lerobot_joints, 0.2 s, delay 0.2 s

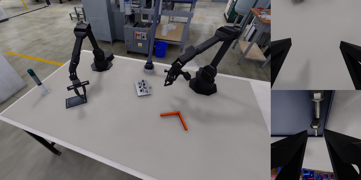R joints 5 16 113 37 33 109, 500 -364 34, 34 36 -87, -73 68 0, 22. L joints 50 -10 125 14 51 -47, 238 192 113, 1 -32 -95, -100 0 -1, 66. Camera 967 231 738, -66 -25 -71, -34 94 -2
{"right_j1.pos": 4.9, "right_j2.pos": 15.9, "right_j3.pos": 113.4, "right_j4.pos": 37.3, "right_j5.pos": 33.3, "right_j6.pos": 109.1, "right_grip.pos": 34, "left_j1.pos": 50.4, "left_j2.pos": -10.3, "left_j3.pos": 125.3, "left_j4.pos": 14.5, "left_j5.pos": 51.2, "left_j6.pos": -47.2, "left_grip.pos": 100}

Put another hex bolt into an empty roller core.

{"right_j1.pos": 4.9, "right_j2.pos": 16.9, "right_j3.pos": 113.9, "right_j4.pos": 38.8, "right_j5.pos": 32.2, "right_j6.pos": 107.3, "right_grip.pos": 35, "left_j1.pos": 50.4, "left_j2.pos": -10.3, "left_j3.pos": 125.3, "left_j4.pos": 14.5, "left_j5.pos": 51.2, "left_j6.pos": -47.2, "left_grip.pos": 100}
